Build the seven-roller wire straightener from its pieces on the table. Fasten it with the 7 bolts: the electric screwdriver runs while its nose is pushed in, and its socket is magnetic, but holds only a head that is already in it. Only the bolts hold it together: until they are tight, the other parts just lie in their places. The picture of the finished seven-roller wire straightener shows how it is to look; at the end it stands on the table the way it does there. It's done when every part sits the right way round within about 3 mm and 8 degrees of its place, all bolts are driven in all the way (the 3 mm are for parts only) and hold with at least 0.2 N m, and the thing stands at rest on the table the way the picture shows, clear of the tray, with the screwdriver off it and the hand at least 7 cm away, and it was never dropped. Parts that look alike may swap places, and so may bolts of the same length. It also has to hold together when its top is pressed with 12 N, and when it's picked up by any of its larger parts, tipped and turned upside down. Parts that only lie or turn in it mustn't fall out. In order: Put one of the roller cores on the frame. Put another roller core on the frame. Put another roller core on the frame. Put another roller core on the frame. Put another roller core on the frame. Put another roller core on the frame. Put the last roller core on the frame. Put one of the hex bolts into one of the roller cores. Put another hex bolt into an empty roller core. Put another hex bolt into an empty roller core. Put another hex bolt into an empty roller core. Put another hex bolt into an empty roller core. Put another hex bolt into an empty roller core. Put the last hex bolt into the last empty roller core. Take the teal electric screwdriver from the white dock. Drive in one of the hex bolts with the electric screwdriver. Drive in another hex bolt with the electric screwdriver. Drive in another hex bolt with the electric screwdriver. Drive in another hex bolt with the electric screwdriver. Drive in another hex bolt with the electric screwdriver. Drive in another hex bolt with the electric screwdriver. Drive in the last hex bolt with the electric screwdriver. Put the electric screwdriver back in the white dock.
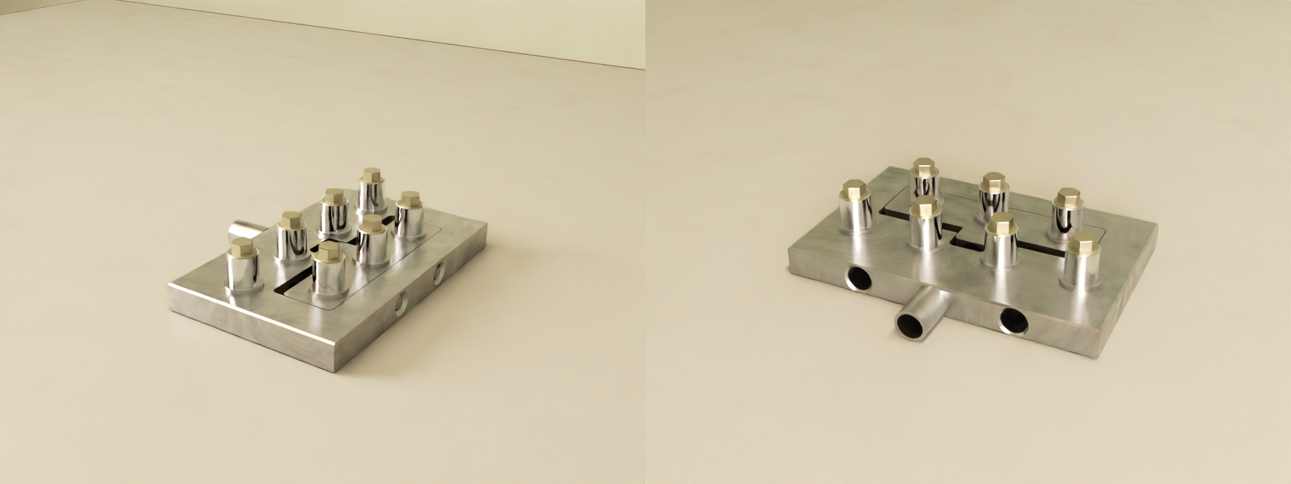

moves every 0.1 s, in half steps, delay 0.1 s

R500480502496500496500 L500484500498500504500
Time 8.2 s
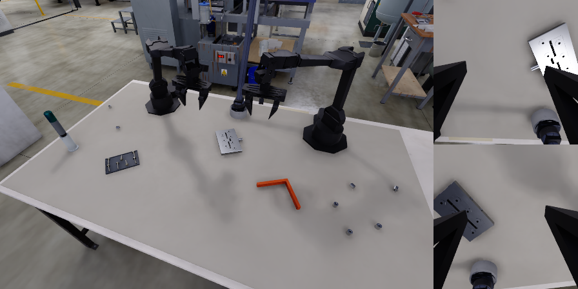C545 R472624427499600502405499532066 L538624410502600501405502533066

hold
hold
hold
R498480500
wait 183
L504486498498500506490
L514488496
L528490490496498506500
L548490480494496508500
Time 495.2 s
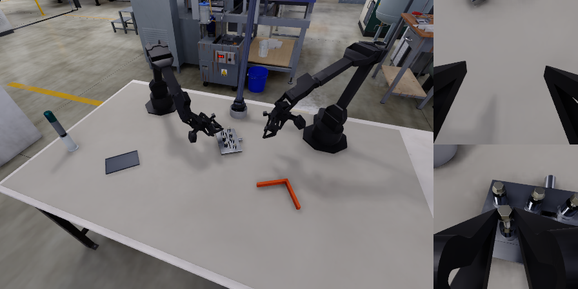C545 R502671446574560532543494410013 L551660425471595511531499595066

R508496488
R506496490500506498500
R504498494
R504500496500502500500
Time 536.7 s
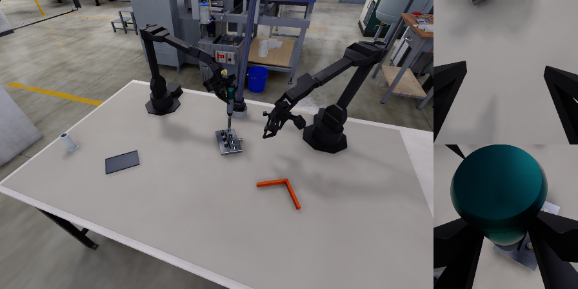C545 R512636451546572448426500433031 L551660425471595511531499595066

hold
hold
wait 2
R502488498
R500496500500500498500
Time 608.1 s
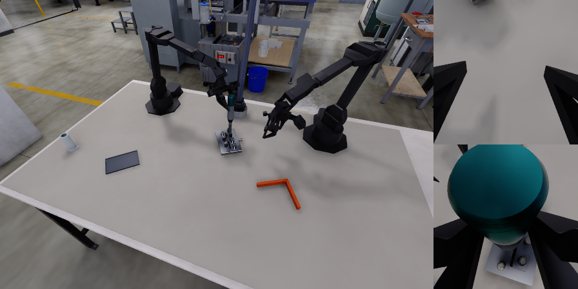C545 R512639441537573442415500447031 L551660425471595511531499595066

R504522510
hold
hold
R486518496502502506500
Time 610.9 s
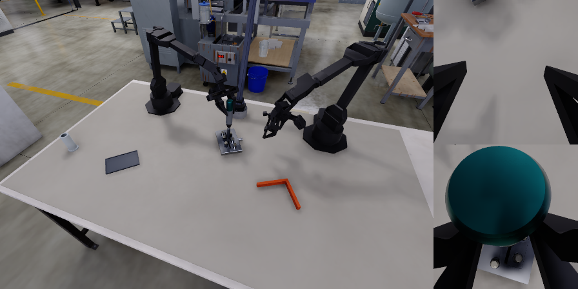C545 R510645440533575443415498448031 L551660425471595511531499595066

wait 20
R514486514500498494500
R506460506496500490500
R498434500494502486500
R494422498492504484500
R492416498
R492418498492506484500
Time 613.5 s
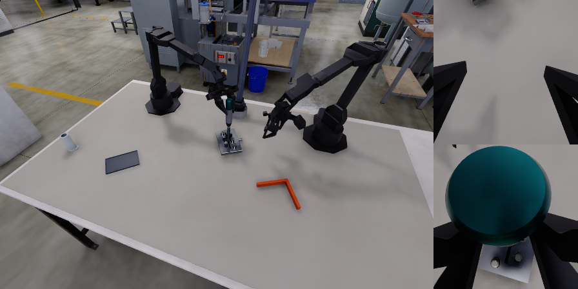C545 R510643440534575443414499449031 L551660425471595511531499595066

R492426498492506484500
R494426498
R494426498492504486500
R494428500492502486500
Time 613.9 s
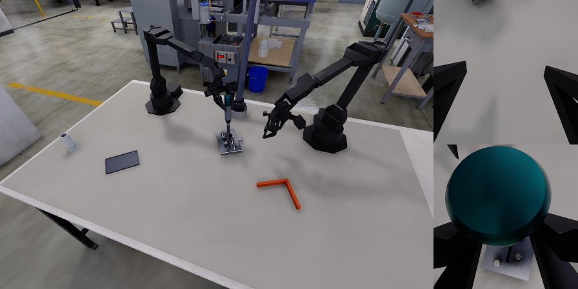C545 R508639440534573441413502451031 L551660425471595511531499595066

R496428500492502486500
hold
hold
hold
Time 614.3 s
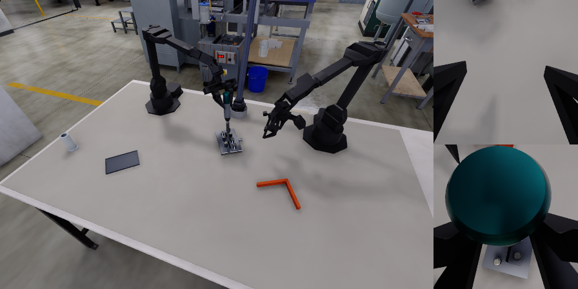C545 R507636441535573441413502452031 L551660425471595511531499595066

R502446498492500488500
hold
hold
hold
hold
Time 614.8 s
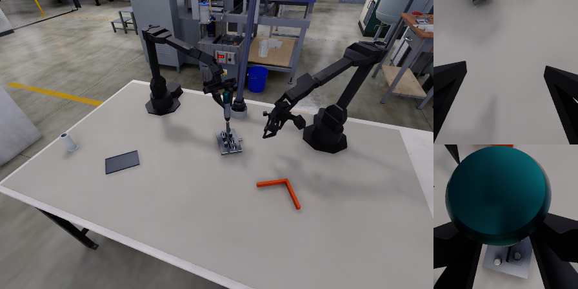C545 R507635441535572441412503452031 L551660425471595511531499595066

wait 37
R502446496
R504440498492500488500
R504438498
R506438498492498488500
R514448498494498492500
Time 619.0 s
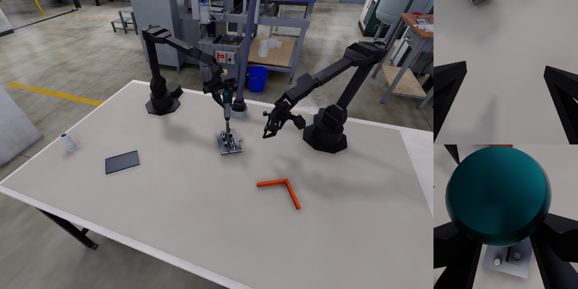C545 R507635441535572441412503452031 L551660425471595511531499595066

R522460498496496496500
R526464500
R530472504498496498500
R532470506498498498500
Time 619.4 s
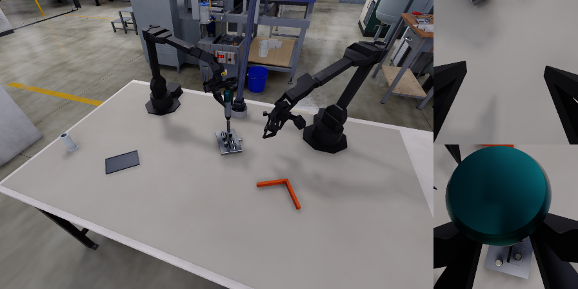C545 R508634441534573441412502452031 L551660425471595511531499595066

R534468506498498498500
R532468504498498498500
R530468504500498498500
R526470502
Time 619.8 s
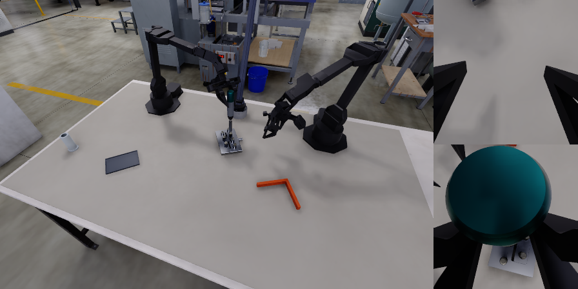C545 R512635442533575442412501452031 L551660425471595511531499595066

R520472500
R514480500
R508488502496498496500
R506486502
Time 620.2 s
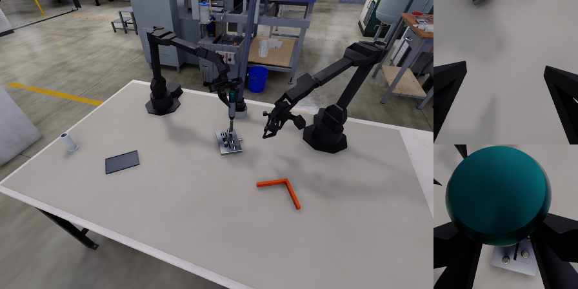C545 R513635442532576444412501452031 L551660425471595511531499595066

hold
hold
hold
R506480502496498496500
hold
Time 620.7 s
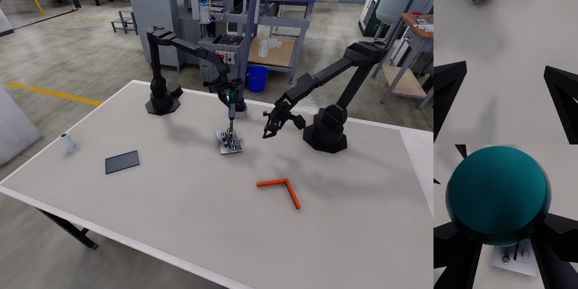C545 R513636442531576444412500452031 L551660425471595511531499595066

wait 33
R506476500
R506476496496500494500
R508476494
hold
R506476494
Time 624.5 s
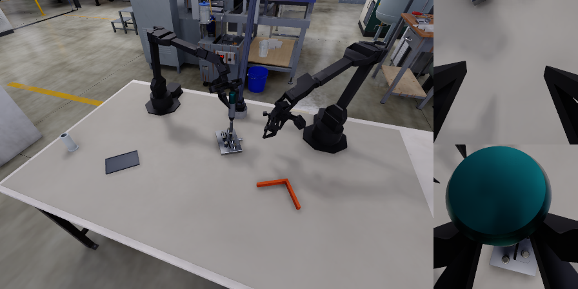C545 R513637442531577444413500452031 L551660425471595511531499595066

R506474494
R508476494496500494500
R506478494
R506482494496500496500
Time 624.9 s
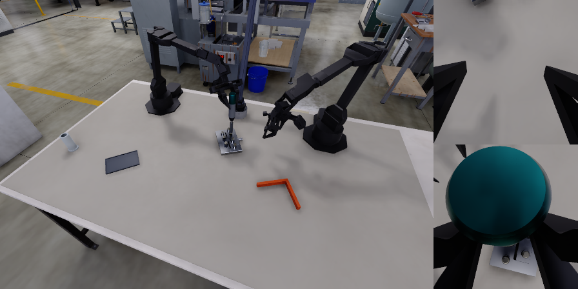C545 R513637442531577444413500452031 L551660425471595511531499595066

R504484496498500496500
R504486496498500498500
R504486496
hold
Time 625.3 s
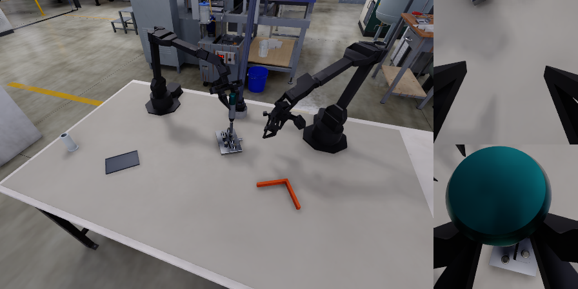C545 R513638442531577444413499452031 L551660425471595511531499595066

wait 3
R504474496496500494500
R502452498494498490500
R500438498492498488500
R500434500
R500432498490498488500
R500434498
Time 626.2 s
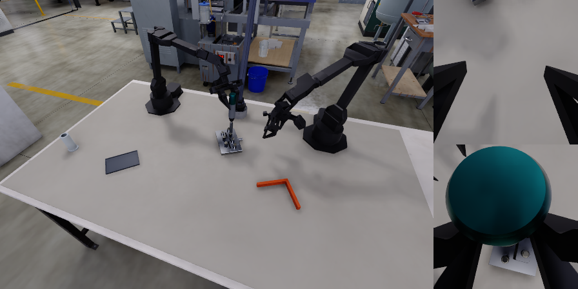C545 R513637442531577444413500451031 L551660425471595511531499595066

R500438498
hold
hold
hold
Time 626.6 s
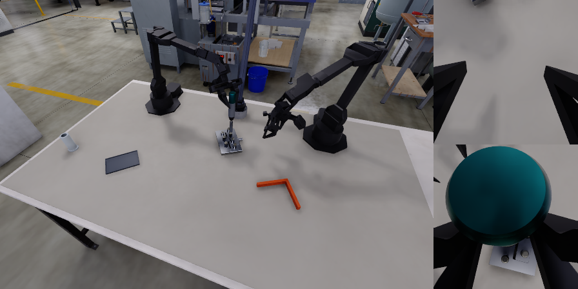C545 R513636442531577444413500451031 L551660425471595511531499595066

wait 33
R502446498492498490500
hold
R502450496
R504464494494500492500
R504476492496502494500
R504480492496504494500
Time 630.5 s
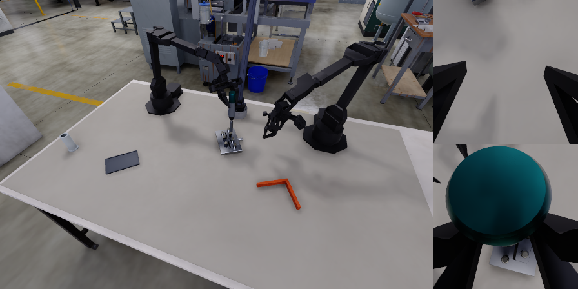C545 R513636442532576444413500451031 L551660425471595511531499595066

R504482492
R504482492
R506480494
R506482494496500496500
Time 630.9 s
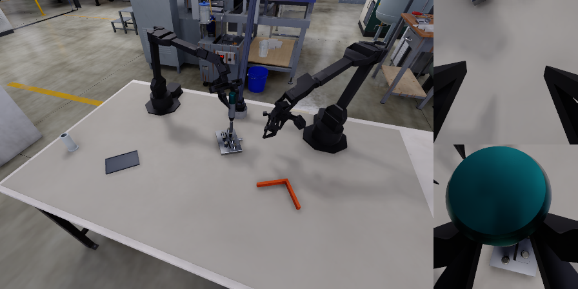C545 R513637442531576443412500452031 L551660425471595511531499595066

R506484496498500496500
R506488498498500498500
R504488498
R504486498498500498500
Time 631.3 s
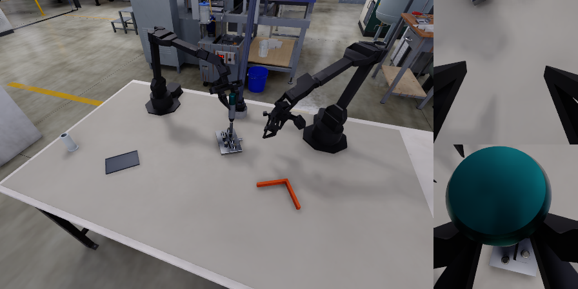C545 R513638442530577444412500453031 L551660425471595511531499595066

hold
hold
hold
hold
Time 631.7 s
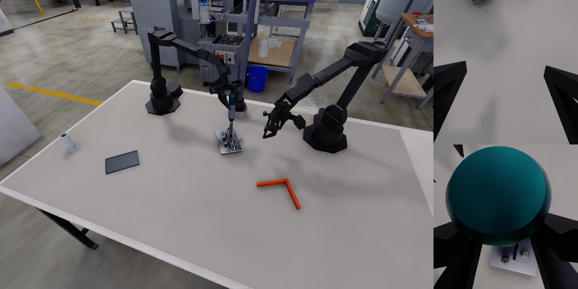C545 R513638442530577444412500453031 L551660425471595511531499595066

hold
R504494500
R500502500500500500500
R498508502
R496512504502500502500
R496512504
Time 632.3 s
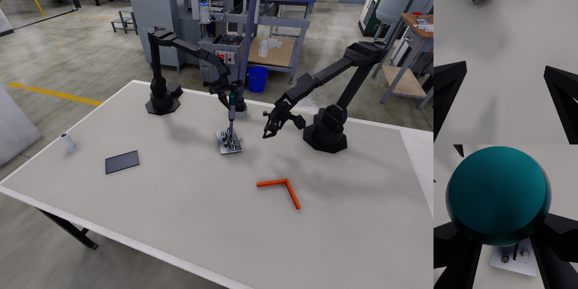C545 R513638442530577444412500453031 L551660425471595511531499595066

R494514506
R494516506504502502500
R498516508
R502518508
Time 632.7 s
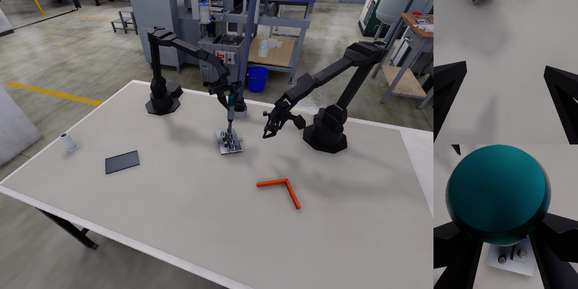C545 R512639441529577443412499453031 L551660425471595511531499595066

R502522506
hold
R490522494502502506500
hold
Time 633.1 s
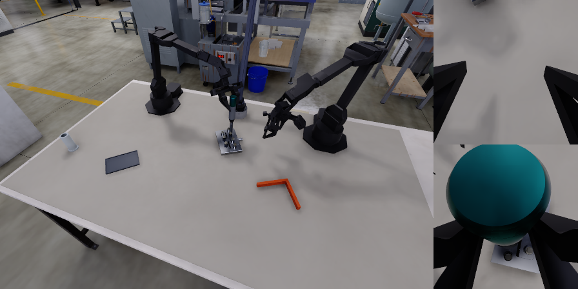C545 R514641443530578445412501453031 L551660425471595511531499595066

hold
hold
R496484490
hold
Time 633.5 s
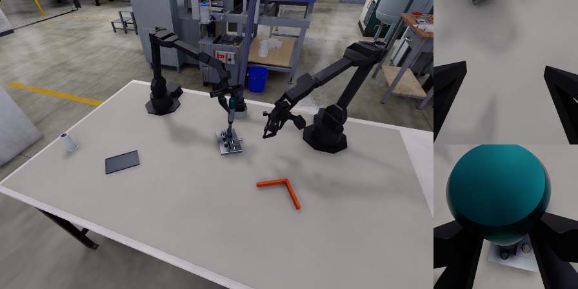C545 R513644443527580446412499453031 L551660425471595511531499595066

R500484492
hold
R500484492
hold
hold
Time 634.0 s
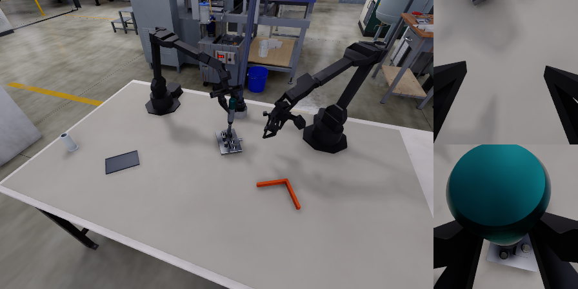C545 R512645443527580446412498453031 L551660425471595511531499595066

R500482492
hold
R500482492
R500484492
hold
R500484492
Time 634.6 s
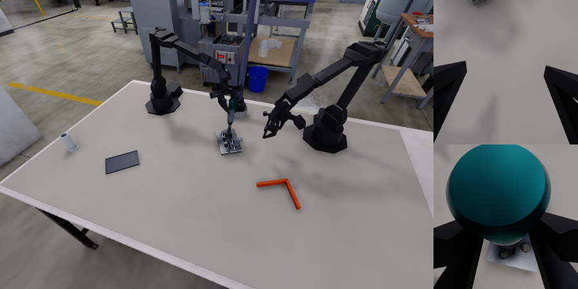C545 R512645443527580446412498453031 L551660425471595511531499595066

R498484492
R498486494
R498486494498502498500
R498488494
hold
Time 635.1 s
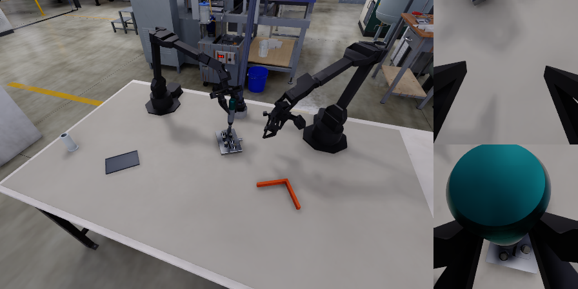C545 R513645443528579446412498453031 L551660425471595511531499595066

hold
R498490494
hold
hold
hold
hold
hold
hold
R500490494
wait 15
R500486494
R502460496494498494500
R502434500492494490500
R502422502490492488500
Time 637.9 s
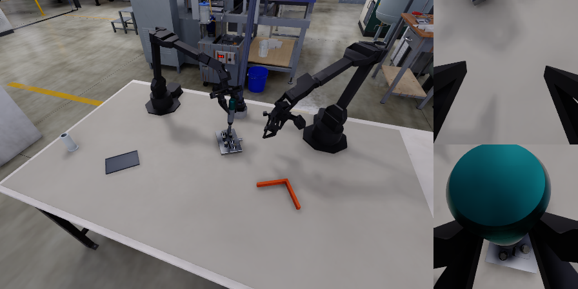C545 R512645443527579446412498453031 L551660425471595511531499595066

R502414502488492486500
R502416502488492486500
R502424502490490488500
R502428504490490490500
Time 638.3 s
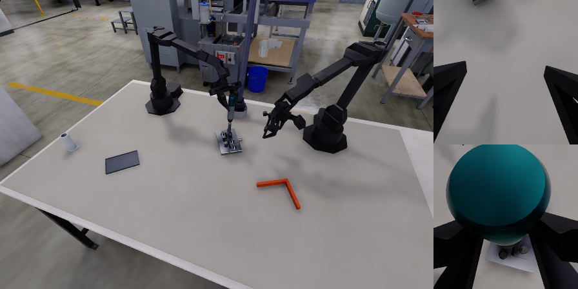C545 R512640444531578445414498448031 L551660425471595511531499595066

R500428504490492490500
R500426502490494488500
R500428500490496486500
R500434500
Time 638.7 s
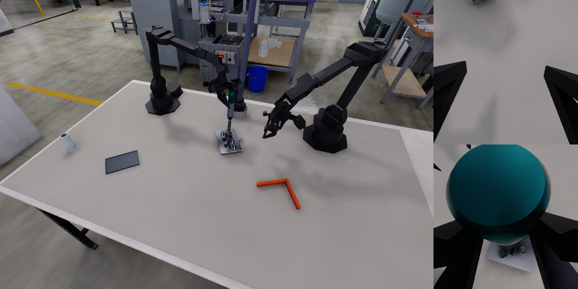C545 R512637445533577445416497446031 L551660425471595511531499595066

hold
hold
hold
R500450498
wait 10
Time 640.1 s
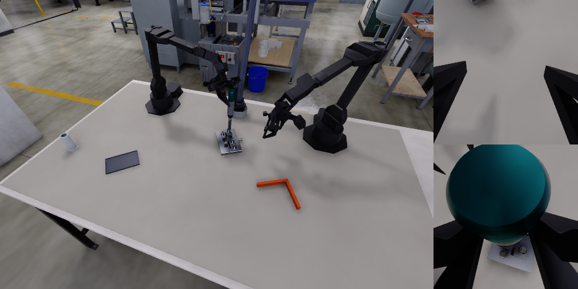C545 R512635445534576445416498445031 L551660425471595511531499595066

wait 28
R500450498
R502446498
R502442498492500488500
R502436498
R504434494
R506438490
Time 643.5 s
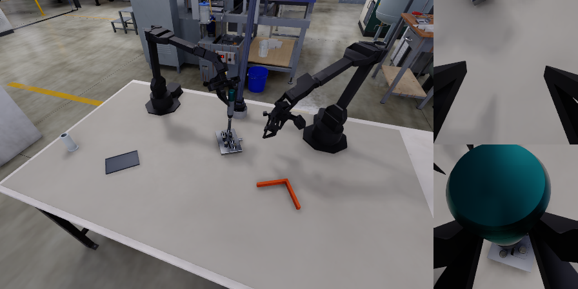C545 R512635445534576445416498445031 L551660425471595511531499595066

R508446486
R508458482
R508468480
R508474478
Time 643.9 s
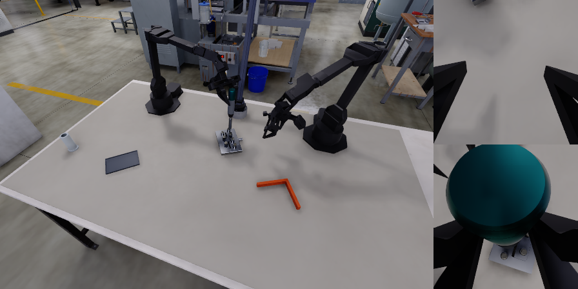C545 R513634444535575444416499445031 L551660425471595511531499595066

R506480480
R502486482
R500488484496500494500
R498488486
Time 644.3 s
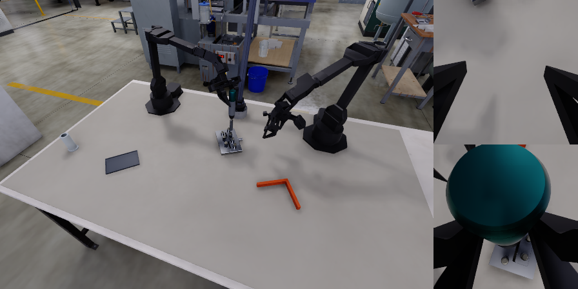C545 R513634442537574444416500445031 L551660425471595511531499595066

R498488488496502496500
R498484490
hold
R500482492
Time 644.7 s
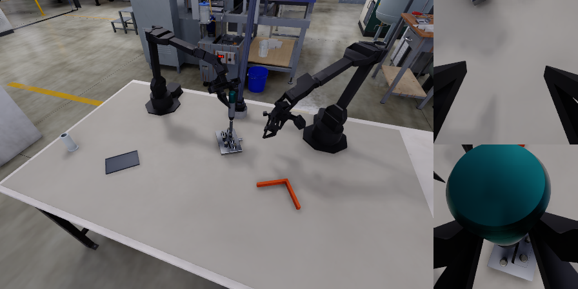C545 R513636442536574444416500446031 L551660425471595511531499595066

hold
hold
hold
hold
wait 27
